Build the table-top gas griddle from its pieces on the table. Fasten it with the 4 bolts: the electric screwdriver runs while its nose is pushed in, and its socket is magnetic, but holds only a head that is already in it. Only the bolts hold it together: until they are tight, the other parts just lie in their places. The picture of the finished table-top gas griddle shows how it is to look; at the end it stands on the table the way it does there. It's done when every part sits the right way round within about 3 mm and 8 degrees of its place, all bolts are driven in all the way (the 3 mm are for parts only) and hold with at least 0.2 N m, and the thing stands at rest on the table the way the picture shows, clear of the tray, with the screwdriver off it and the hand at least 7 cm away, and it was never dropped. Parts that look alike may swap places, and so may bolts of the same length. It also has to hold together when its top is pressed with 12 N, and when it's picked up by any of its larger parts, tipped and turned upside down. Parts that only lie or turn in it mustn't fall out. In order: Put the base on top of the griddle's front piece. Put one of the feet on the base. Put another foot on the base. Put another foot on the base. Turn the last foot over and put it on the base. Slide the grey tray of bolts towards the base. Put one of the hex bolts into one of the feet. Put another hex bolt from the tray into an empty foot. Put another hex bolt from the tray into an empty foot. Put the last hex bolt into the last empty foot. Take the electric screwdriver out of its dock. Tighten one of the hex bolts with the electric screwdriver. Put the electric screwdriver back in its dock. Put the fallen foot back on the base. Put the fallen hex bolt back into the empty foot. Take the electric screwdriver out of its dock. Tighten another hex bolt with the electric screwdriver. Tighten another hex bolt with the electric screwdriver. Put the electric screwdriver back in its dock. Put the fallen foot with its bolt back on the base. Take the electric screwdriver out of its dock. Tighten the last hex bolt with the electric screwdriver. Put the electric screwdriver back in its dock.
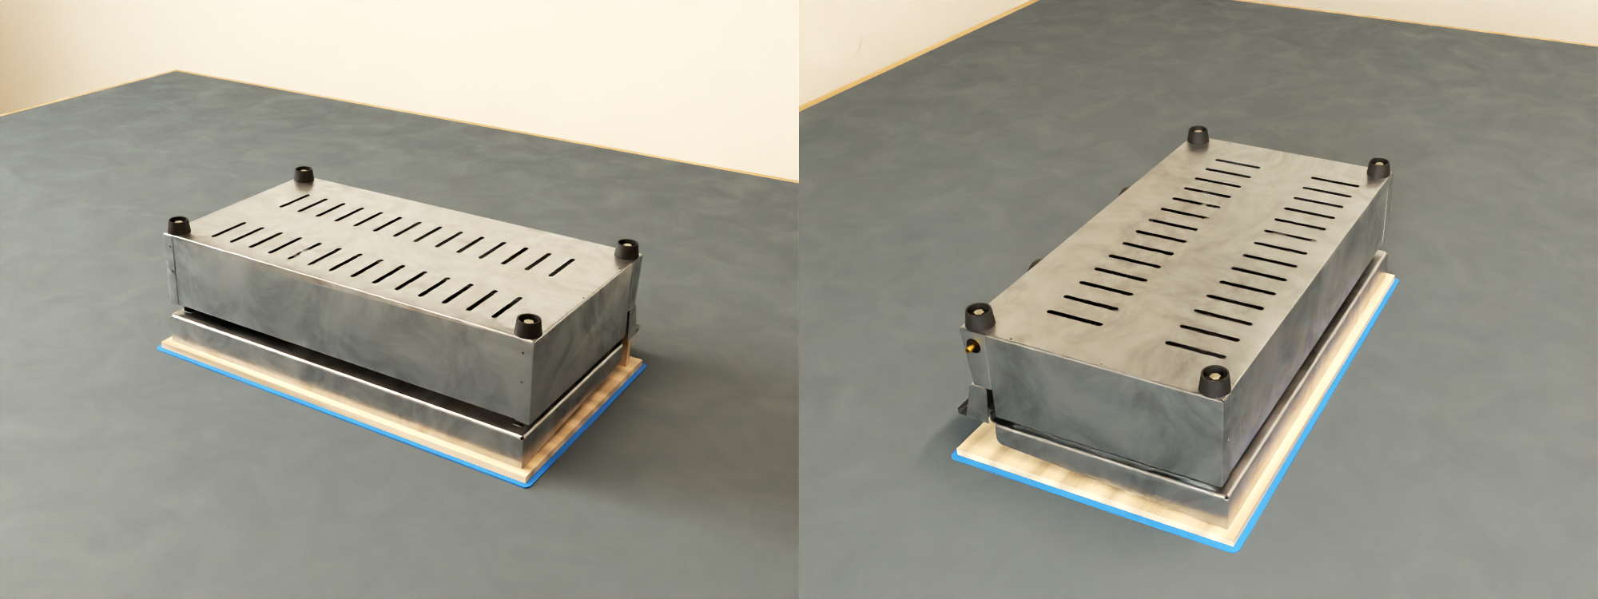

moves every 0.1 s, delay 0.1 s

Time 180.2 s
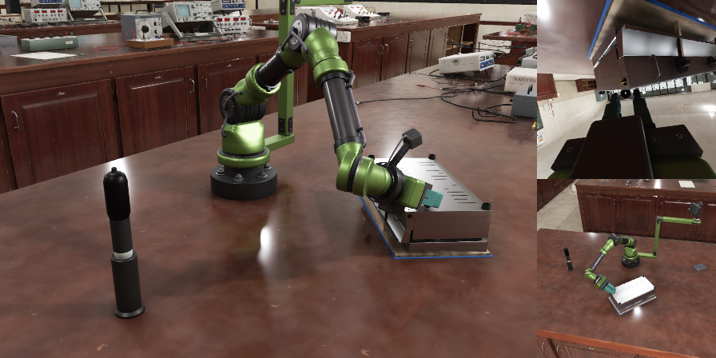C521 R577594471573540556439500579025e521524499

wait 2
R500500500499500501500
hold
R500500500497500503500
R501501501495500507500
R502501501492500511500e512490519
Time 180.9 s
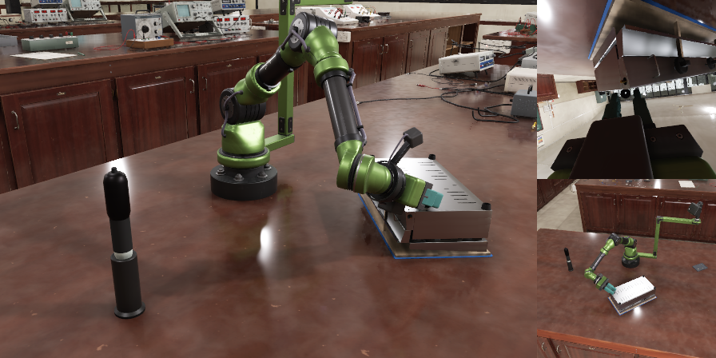C521 R577594471571545554439501579025e522522502

R502501501490500514500
R502500502488500515500
R501501501488500515500
R501502501488500516500
R501502501488500516500
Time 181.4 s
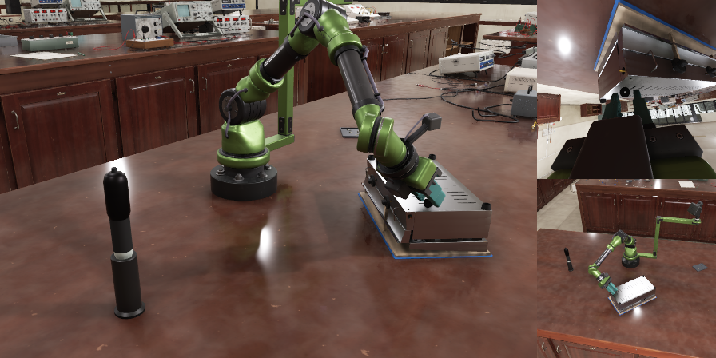C521 R578595471556571543439500579025e528516514

R501501501489500515500
R501502500489500515500
R501502501488500516500
R501502501488500516500
R501502501488500515500
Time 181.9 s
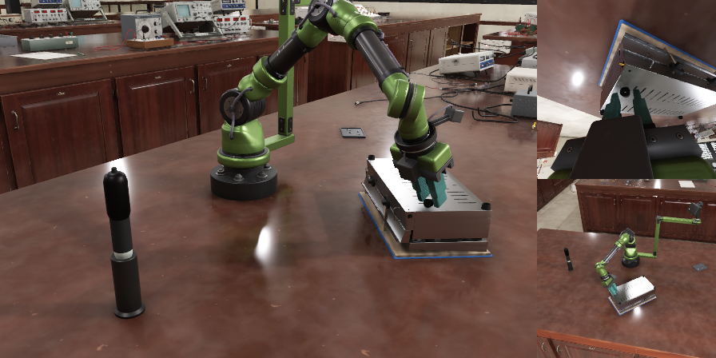C521 R578596472532591525439500579025e534514526

R501503501488500515500
R501503501489500515500
R500503500489500516500
R500502500489500515500
R500502500489500515500
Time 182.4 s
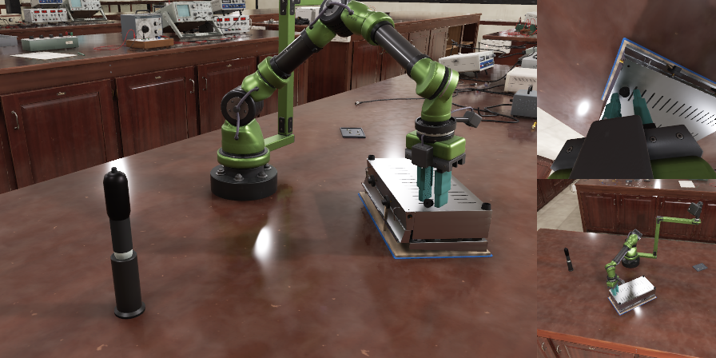C521 R579597472505600504439500579025e541517536

R500502500491500512500
R500502500494500507500
R500501500497500503500
R500500500499500502500
hold
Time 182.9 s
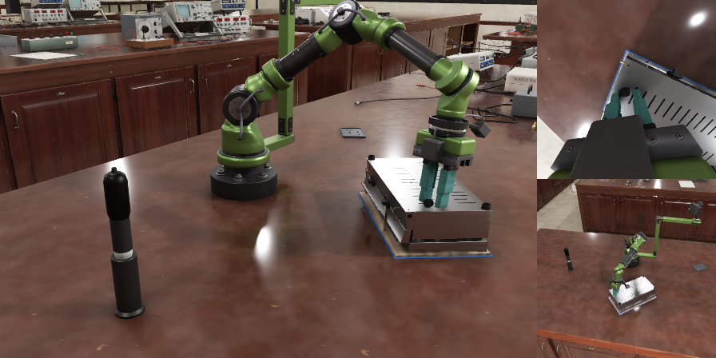C521 R579598472490599492439500580025e545520540

R500500500499500501500
hold
hold
hold
hold
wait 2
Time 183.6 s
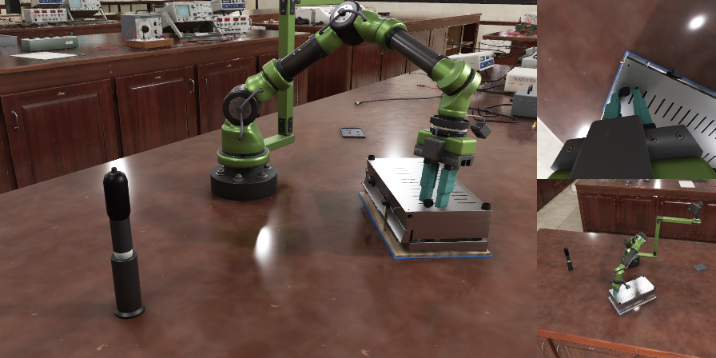C521 R579598472489599491439500580025e545521541

hold
R500500500500500500497
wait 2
R500500500500500500497
hold
R500500500500500500497
hold
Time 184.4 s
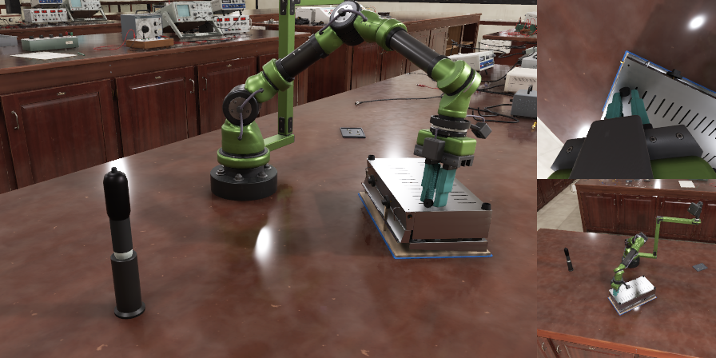C521 R579598472489599491439500580016e545521541

R500500500500500500497
hold
R500500500500500500497
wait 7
R500499500
R500498500
R500495500502500498500
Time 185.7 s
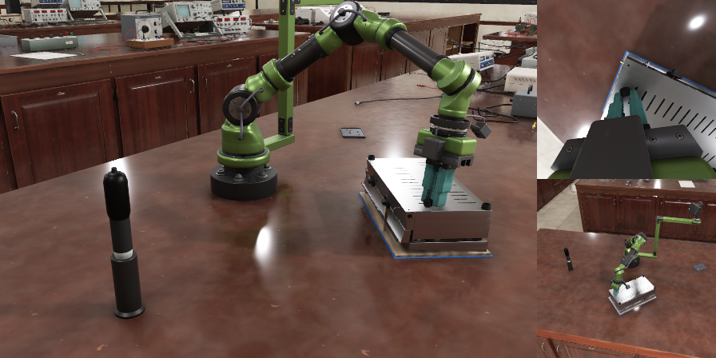C521 R579598472489599491439500580015e545520541

R499491499504500496500
R498490499506500492500
R497491500509500488500
R496491499511500485500
R496491499511500484500
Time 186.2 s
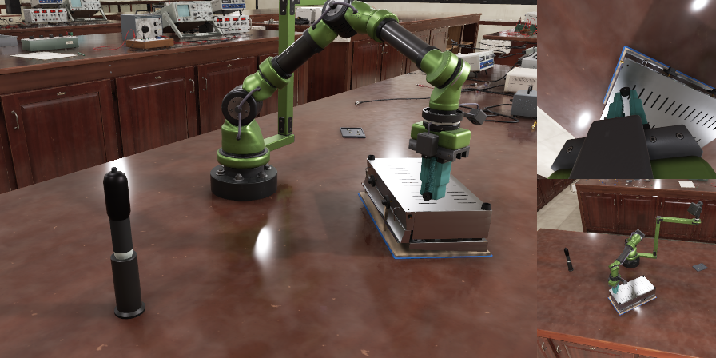C521 R577593472506600504439500580015e539514535

R496493499511500484500e485492483
R496495499512500485500
R496495498512500485500
R495495498512500485500
R495496498512500485500
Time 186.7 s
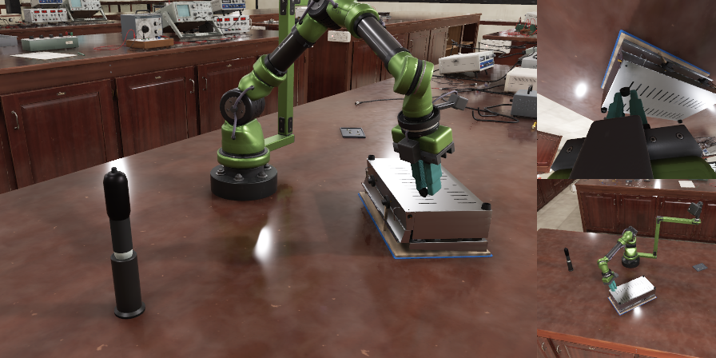C521 R575590471533591525439500580015e531511525

R495497499512500484500
R495498499511500484500
R495498498511500485500
R495499497512500485500
R495499497512500485500
